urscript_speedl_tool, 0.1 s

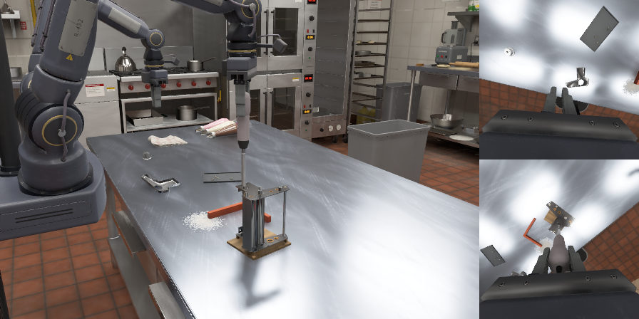R 7 179 975, 1 100 0, -22 0 -98, 35. L -299 253 1500, 0 100 -1, 59 0 -81, 10. Base. Camera 529, 0 30 96, 100 0 0

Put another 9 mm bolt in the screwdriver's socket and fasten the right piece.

speedl(in_tool([0.001, -0.005, 0.005, 0.00, 0.00, 0.00]), a=5) # right
rq_move(255) # right
speedl(in_tool([0.000, 0.000, 0.000, 0.00, 0.00, 0.00]), a=5) # left
rq_move(231) # left
set_base([0.000, 0.000, 0.00])
